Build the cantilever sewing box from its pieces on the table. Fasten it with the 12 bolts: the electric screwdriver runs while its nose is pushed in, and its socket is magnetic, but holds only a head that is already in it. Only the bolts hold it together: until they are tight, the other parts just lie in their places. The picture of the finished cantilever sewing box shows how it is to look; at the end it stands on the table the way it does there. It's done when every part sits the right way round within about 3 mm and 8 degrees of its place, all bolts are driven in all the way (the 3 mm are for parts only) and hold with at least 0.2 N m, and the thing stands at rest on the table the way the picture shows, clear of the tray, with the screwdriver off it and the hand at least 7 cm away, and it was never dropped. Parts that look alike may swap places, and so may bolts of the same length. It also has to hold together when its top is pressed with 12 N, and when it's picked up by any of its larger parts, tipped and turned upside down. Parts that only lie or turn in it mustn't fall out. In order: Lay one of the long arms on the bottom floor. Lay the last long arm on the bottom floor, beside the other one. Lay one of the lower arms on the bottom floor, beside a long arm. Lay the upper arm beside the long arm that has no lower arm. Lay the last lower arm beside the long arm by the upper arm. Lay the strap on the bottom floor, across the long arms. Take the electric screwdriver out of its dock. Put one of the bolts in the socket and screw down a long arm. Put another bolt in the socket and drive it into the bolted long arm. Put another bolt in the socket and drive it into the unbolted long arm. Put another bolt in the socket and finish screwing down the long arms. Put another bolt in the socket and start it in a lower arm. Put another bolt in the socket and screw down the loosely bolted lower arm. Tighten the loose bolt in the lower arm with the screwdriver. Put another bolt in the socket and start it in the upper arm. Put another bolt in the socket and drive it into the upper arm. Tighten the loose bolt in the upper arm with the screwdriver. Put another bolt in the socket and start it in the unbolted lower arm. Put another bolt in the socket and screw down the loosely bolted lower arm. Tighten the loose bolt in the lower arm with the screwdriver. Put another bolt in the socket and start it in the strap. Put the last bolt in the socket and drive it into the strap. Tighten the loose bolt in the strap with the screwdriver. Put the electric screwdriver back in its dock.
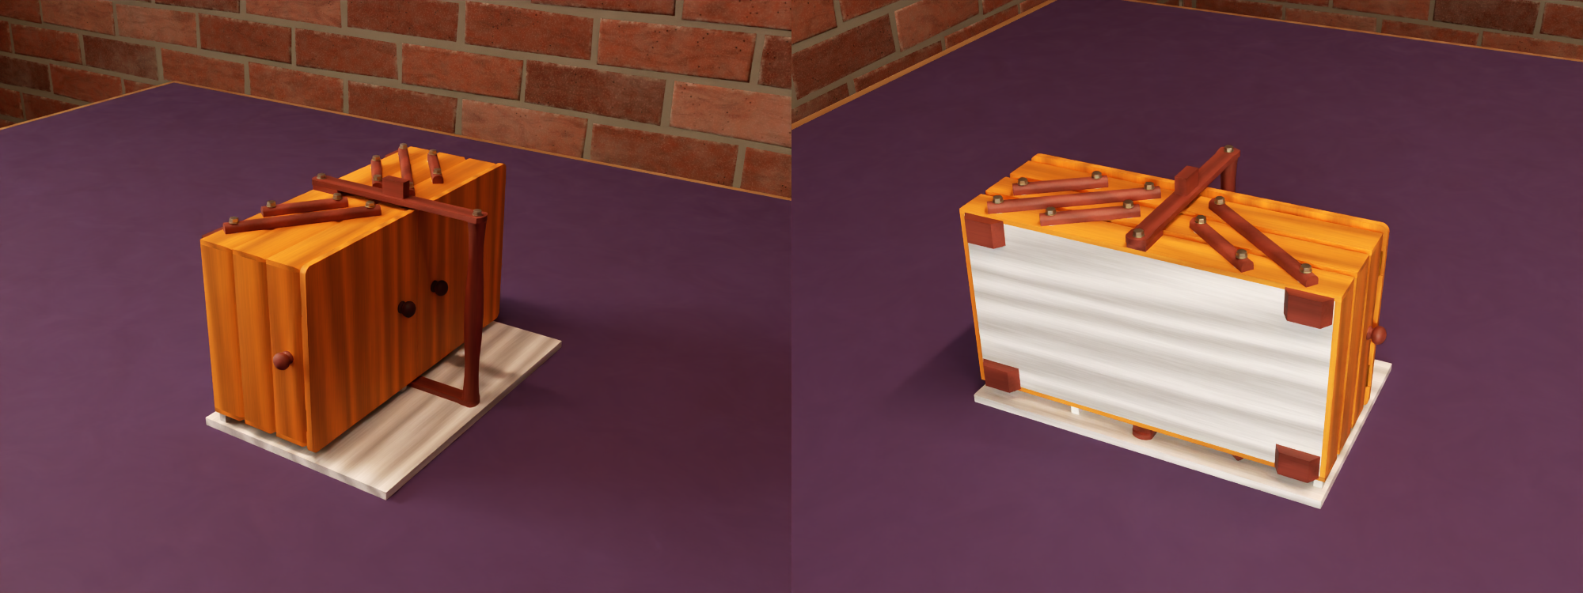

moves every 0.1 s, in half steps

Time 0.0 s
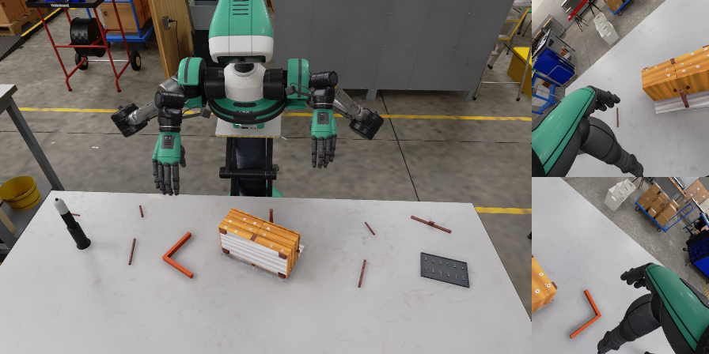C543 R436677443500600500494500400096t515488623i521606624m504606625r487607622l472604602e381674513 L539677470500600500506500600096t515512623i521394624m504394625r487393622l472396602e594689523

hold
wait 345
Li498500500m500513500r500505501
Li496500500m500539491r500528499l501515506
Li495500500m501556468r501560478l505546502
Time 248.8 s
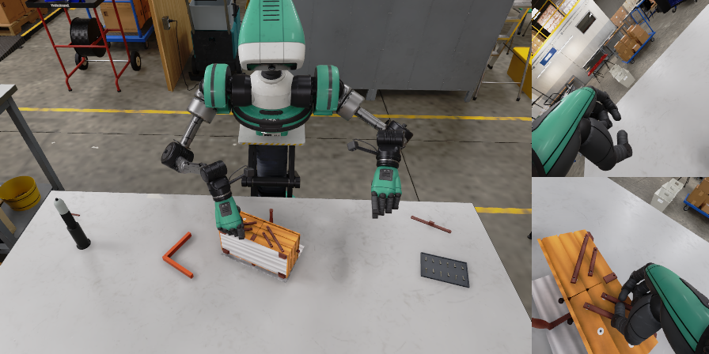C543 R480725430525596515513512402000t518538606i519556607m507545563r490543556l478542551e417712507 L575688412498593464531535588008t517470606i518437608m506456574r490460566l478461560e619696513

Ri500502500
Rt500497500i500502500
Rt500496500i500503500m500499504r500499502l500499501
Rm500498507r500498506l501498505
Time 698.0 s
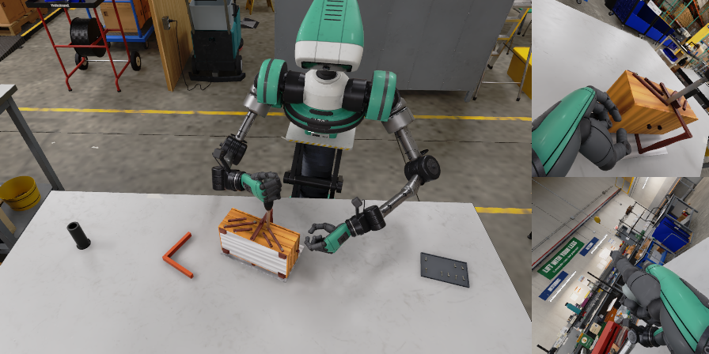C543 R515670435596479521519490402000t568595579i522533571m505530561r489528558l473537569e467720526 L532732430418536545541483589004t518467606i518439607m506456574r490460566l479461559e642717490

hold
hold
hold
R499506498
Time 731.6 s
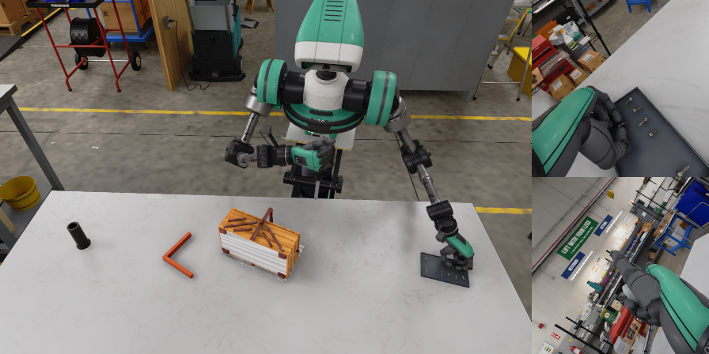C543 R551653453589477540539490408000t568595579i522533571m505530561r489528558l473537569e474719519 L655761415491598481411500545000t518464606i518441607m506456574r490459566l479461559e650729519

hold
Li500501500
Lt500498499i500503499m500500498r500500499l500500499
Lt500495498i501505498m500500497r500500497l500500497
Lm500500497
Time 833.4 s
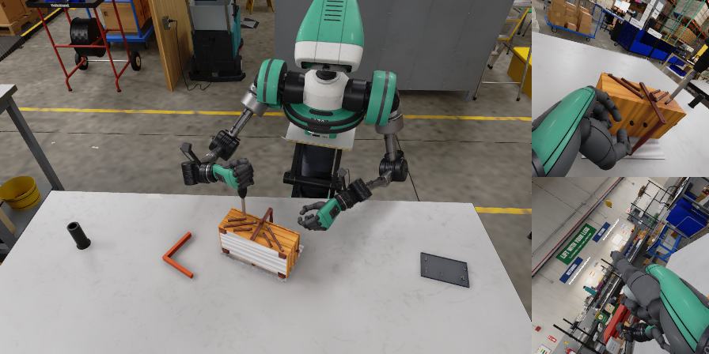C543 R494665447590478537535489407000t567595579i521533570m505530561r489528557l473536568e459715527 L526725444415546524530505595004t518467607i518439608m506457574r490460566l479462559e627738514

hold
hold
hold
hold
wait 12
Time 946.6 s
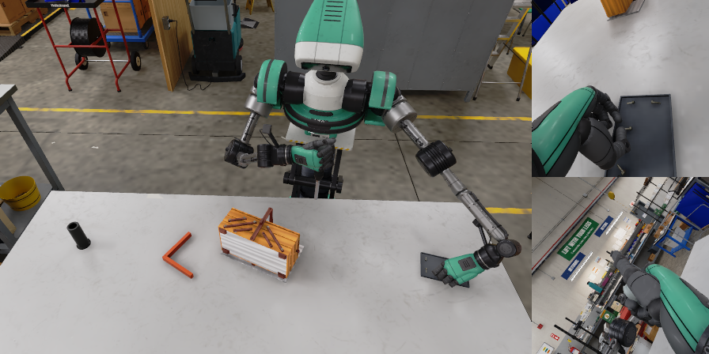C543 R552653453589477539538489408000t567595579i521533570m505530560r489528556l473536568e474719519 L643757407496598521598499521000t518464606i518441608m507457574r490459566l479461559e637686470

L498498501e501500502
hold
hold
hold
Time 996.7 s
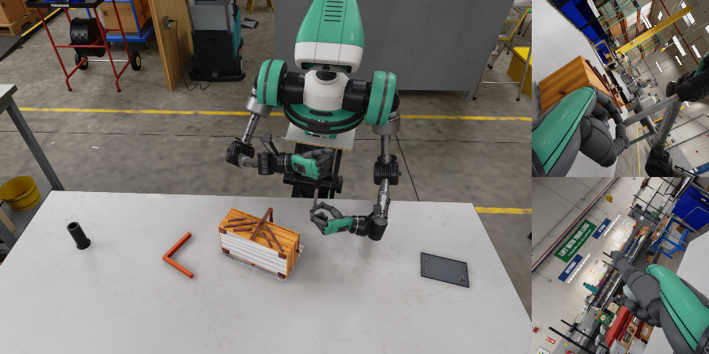C543 R552662453590478537535490407000t567595579i521533570m505529561r489528557l473536568e474723524 L538718448430484570571499570000t519460606i519447607m506455562r490457556l478459551e619739510

L500502500
hold
hold
hold
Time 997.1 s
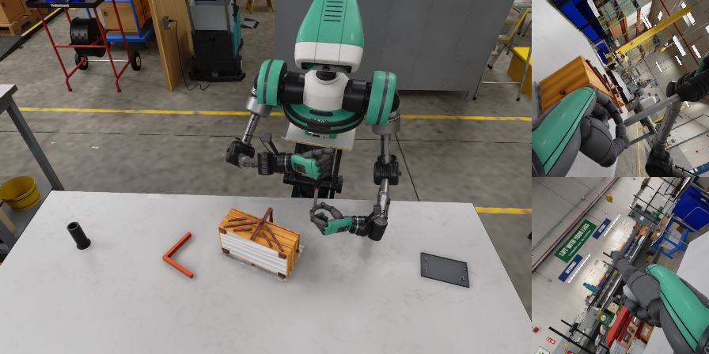C543 R552662453590477537535490407000t567595579i521533570m505529561r489528557l473536568e475723524 L538718448430484570571499570000t519460606i519447607m506455562r490457556l478459551e619739509

hold
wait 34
Ri500502500m500502502r500502502l500501500 Lt500496498i501504498
Ri500502499m500502501r500502501l500501499 Lt500498499i500502499
Lt500501500i500499500
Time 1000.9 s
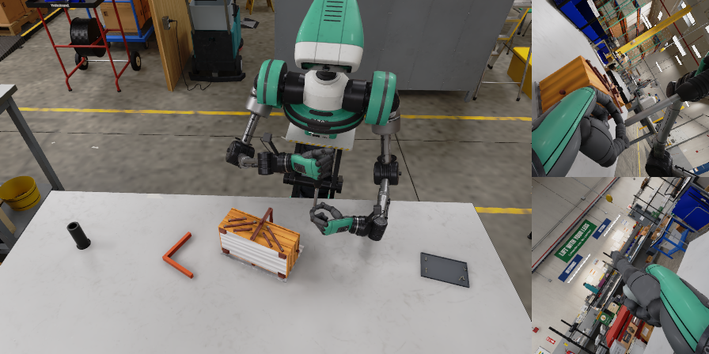C543 R552661453590478537535489407000t567595580i521534572m505530563r489528559l473537569e474723524 L538718448430484570571499570000t519460606i520447607m506455562r490457556l478459551e619739510

Rm500502499r500502499l500501498
Rm500502498 Lt500502500i500498500
Ri500501494m500502496r500502497l500500496 Lt500503500i500497500
Ri501501491m500503495r500501492l500499494 Lt500506502i499494500m500500501r500500501l500500501
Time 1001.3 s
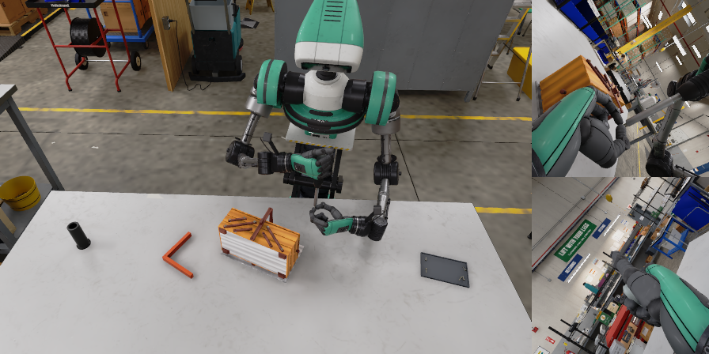C543 R552661453590478537535490407000t567595580i521534572m505530562r489529559l473537570e474723523 L538718448430484570571499570000t519462606i519445607m506455562r490457556l478459551e619739510

Lt500505500m500501505r500500503l500500503
Lt499503500i499496500m500502507r500501503l500501503
Lm500502508r500502506l501502505
Lt499501500m500500506r500501504l500501503
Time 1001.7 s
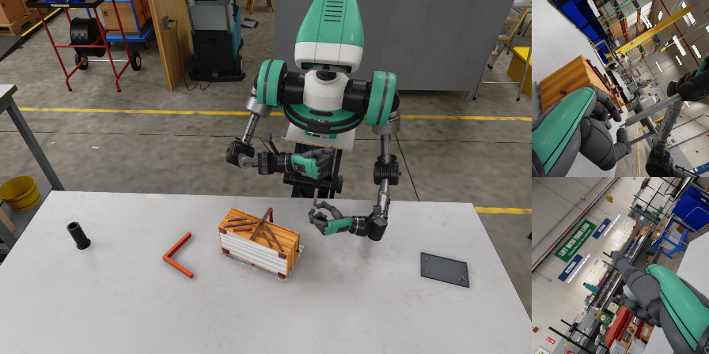C543 R552661453590478537535490407000t567595579i522533570m505529560r489528556l473535568e474723523 L538718448430484570571499570003t518466606i518439607m506457570r490459560l478460555e619739510

R500488500 L507500493m500499504r500500504l500500503
R497478499 L515502486m500500502r500500502l500500502
R477476493 L513506480498492492500m500500502r500500502
R453484484 L506510480496484482500r500501502l501501502
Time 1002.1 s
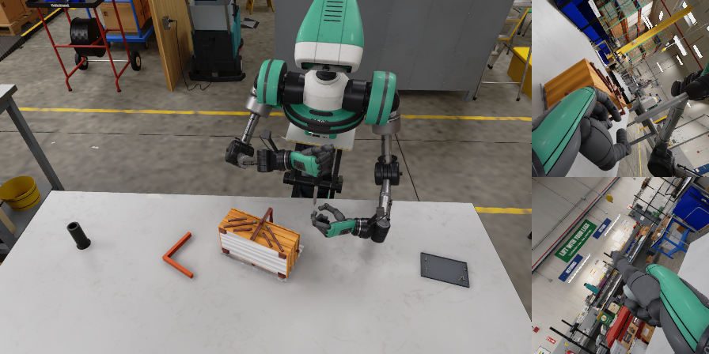C543 R550658452590478537535490407000t567595579i522533570m505529560r489528556l473535568e474722522 L540719446429486569570498572004t518467606i518439607m506457574r490459564l478460558e620738508

R426494480 L494512483494474471500
R410500476498500501500 L483512487492468465500
R402502474 L476512491491464463500
R401502472498500501500 L475512494491464463500
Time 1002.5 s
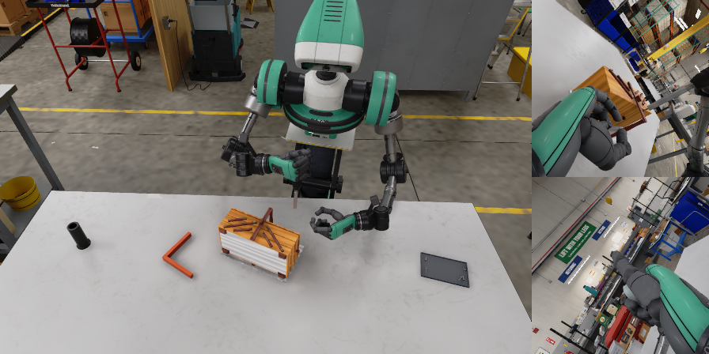C543 R533658447590478537535489407000t567595579i522533570m505530560r489528556l473535568e470719522 L536722442415507552551487585004t517467606i518439607m506457574r490460566l479461559e627737511

R402504471 L477510493491464463500
R402504471 L477508493491464463500
R403504473498500501500 L481506495494472471500
R406504473 L486504497495480480500
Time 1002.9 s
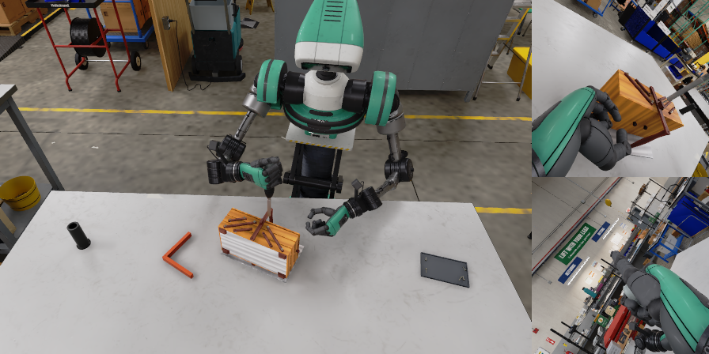C543 R512660440591478536535489407000t567595579i522533570m505530560r489528556l473535568e466714520 L532725440410531530526483595004t517467606i518439607m506457574r490460566l479461559e631736511

R423508477 L493504497497488488500
R445512482
R471516492498500501500 L500500500500500500500
R490518499
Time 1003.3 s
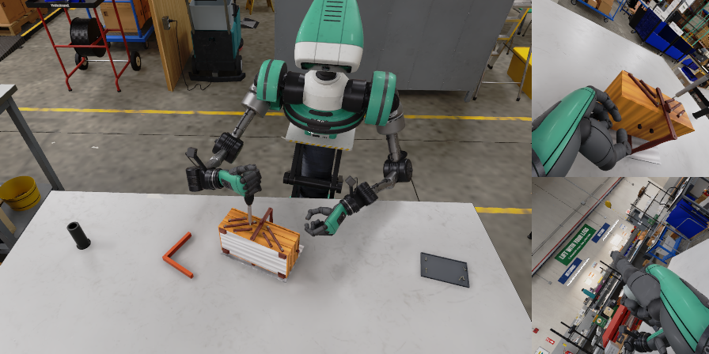C543 R499662436591478536535489407000t567595579i522533570m505530560r489528556l473535568e464710518 L531726439410536525520483596004t517467606i518439607m506457574r490460566l479461559e631737511

R501514502
R501506502
hold
hold
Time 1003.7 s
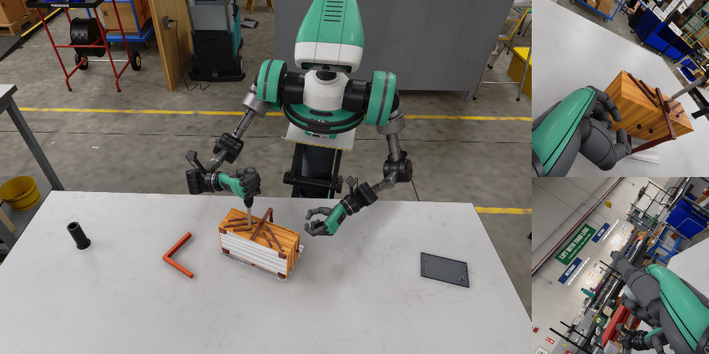C543 R499665437590478537535488407000t567595579i522533570m505530560r489528556l473535568e464711518 L531726439410536525520483596004t517467606i518439607m506457574r490460566l479461559e631737511

hold
hold
hold
hold
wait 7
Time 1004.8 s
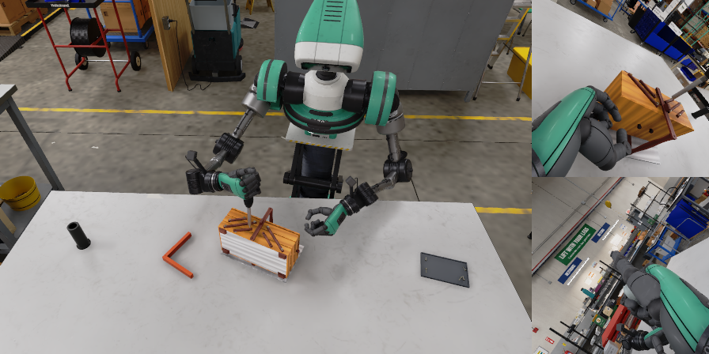C543 R499664437591478537535488407000t567595579i522533570m505530560r489528556l473535568e464711518 L531726439410536525520483596004t517467606i518439607m506457574r490460566l479461559e631737511

hold
hold
hold
hold
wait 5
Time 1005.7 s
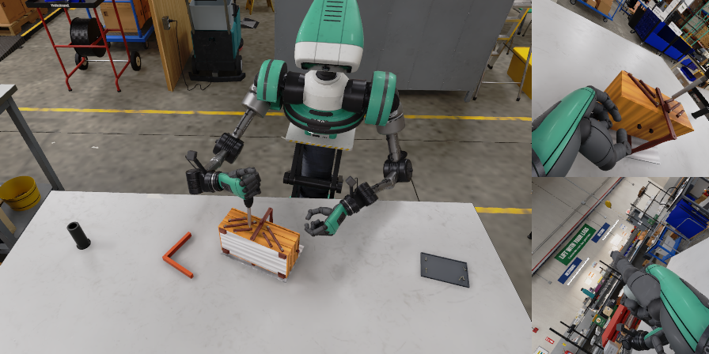C543 R499664437591478537535488407000t567595579i522533570m505530560r489528556l473535568e464711518 L531726439410536525520483596004t517467606i518439607m506457574r490460566l479461559e631737511

hold
hold
hold
hold
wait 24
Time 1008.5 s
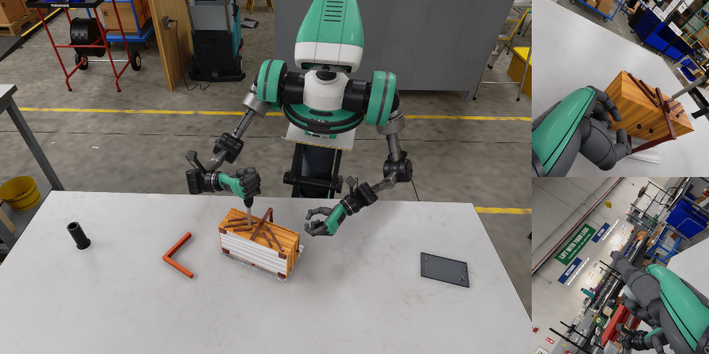C543 R499664437591478537535488407000t567595579i522533570m505530560r489528556l473535568e464711518 L531726439410536525520483596004t517467606i518439607m506457574r490460566l479461559e631737511

hold
hold
hold
hold
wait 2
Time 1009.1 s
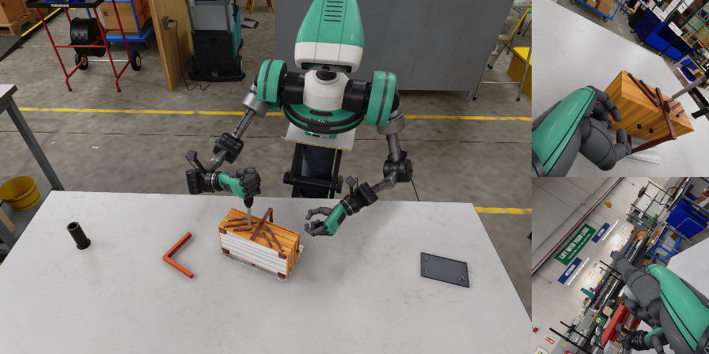C543 R499664437591478537535488407000t567595579i522533570m505530560r489528556l473535568e464711518 L531726439410536525520483596004t517467606i518439607m506457574r490460566l479461559e631737511

hold
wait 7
R501500502
hold
R503500501
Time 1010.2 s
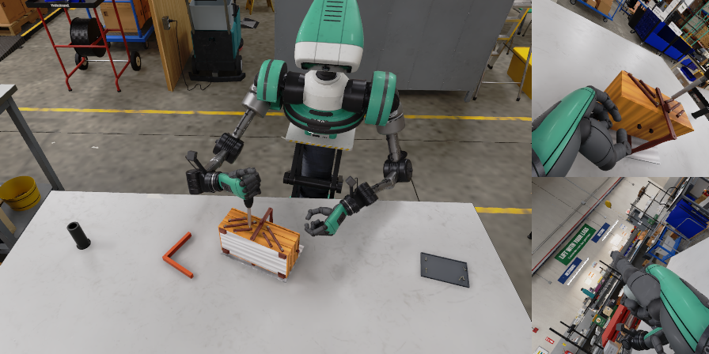C543 R499665437591478537535488407000t567595579i522533570m505530560r489528556l473535568e464711518 L531726439410536525520483596004t517467606i518439607m506457574r490460566l479461559e631737511

hold
Re494496501
R500500500
hold
